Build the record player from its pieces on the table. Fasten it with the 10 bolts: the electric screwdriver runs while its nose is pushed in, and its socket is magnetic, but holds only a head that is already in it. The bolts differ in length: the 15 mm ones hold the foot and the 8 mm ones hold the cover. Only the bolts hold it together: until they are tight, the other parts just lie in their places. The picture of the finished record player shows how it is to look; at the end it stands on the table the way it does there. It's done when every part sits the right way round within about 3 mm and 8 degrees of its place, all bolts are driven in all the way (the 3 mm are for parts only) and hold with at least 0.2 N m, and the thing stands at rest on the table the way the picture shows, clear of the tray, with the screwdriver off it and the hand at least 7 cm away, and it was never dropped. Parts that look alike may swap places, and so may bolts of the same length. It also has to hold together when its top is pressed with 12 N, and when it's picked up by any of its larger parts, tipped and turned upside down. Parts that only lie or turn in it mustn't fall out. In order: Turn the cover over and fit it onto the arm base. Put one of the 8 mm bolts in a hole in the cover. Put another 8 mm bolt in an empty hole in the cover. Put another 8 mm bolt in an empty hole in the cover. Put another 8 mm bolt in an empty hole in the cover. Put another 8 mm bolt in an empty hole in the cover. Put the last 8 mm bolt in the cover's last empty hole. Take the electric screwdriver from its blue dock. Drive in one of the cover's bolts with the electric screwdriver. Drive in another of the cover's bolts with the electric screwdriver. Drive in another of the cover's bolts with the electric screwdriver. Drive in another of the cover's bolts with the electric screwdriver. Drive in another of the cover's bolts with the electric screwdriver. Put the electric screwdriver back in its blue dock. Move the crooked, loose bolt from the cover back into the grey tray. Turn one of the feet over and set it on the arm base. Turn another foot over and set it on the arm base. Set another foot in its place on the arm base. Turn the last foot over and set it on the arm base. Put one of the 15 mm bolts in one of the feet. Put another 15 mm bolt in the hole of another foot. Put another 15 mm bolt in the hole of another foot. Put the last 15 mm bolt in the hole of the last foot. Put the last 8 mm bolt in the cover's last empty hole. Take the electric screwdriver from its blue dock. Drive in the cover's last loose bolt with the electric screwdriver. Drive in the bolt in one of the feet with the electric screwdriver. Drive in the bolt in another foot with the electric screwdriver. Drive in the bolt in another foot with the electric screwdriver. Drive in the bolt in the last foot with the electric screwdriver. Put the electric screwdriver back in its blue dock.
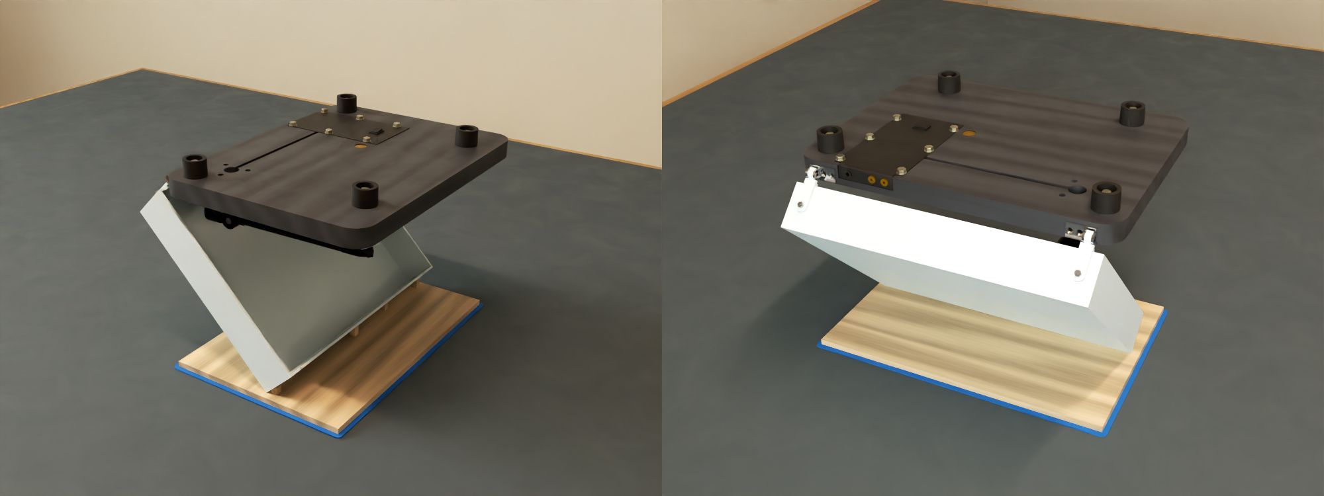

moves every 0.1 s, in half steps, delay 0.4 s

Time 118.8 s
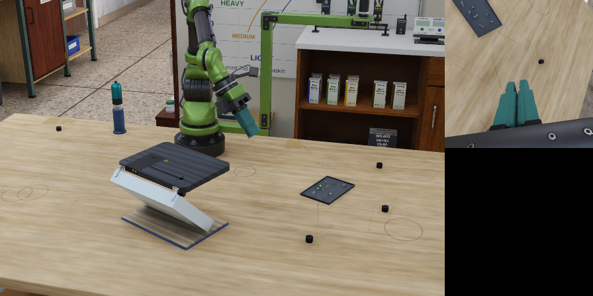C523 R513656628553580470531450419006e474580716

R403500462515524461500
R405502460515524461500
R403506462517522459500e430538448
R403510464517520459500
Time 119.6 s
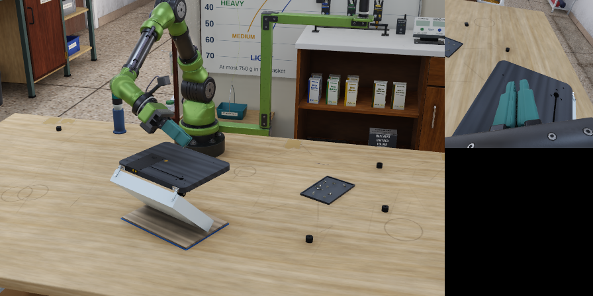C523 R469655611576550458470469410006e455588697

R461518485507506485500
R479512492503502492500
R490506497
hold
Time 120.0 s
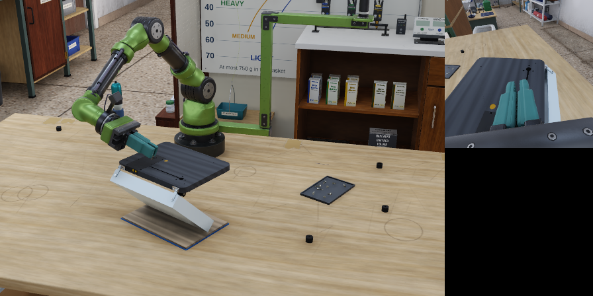C523 R450659604582533454454492412006e440601687

R500500500500502500500
hold
hold
hold
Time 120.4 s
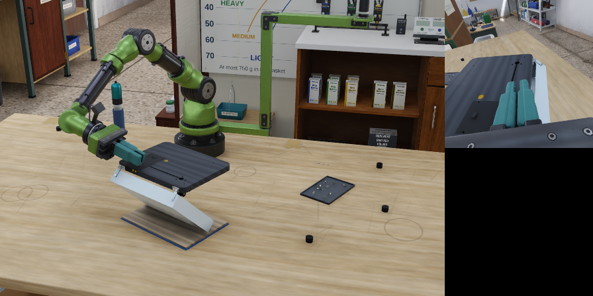C523 R444662602584528453451499413006e435607684

hold
hold
hold
hold
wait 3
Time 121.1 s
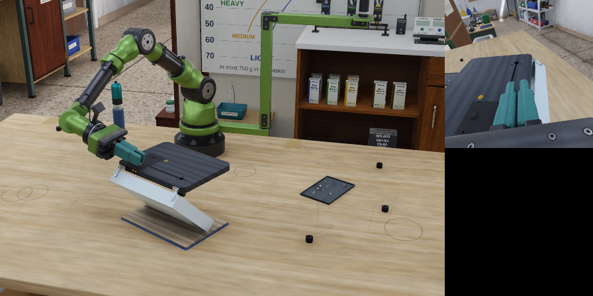C523 R444662602583528452451499413006e435607684

R502504502
R504510502
R502510502
R502508500
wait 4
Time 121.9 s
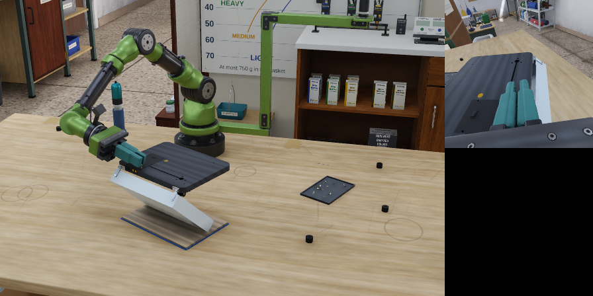C523 R444663602583528452451499413006e435607684

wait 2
R500500500
R500496500
R498496498
R494498496
R496504496
R498506498
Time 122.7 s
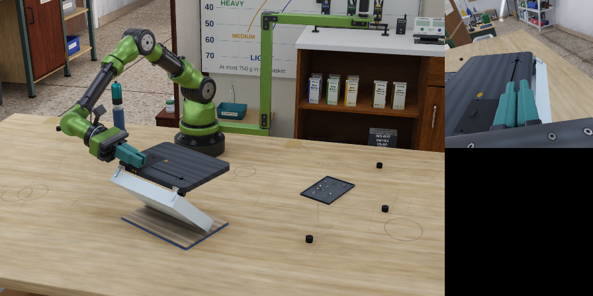C523 R444663602583528452451499413006e435607684

hold
R500502500
hold
hold
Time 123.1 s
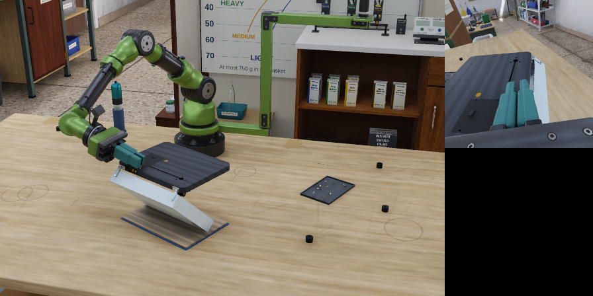C523 R444663602583528452451499413006e435608684

hold
hold
R500502500
R500506500
R500506500
R500506500
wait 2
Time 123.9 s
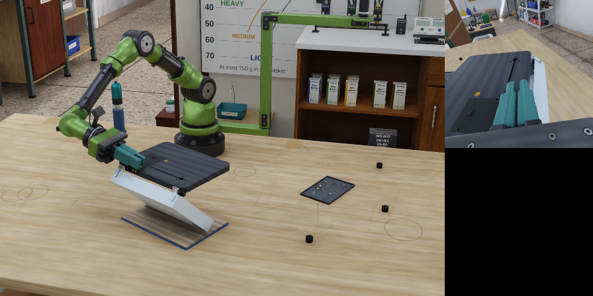C523 R444664602583528452451499413006e435608683

hold
hold
hold
hold
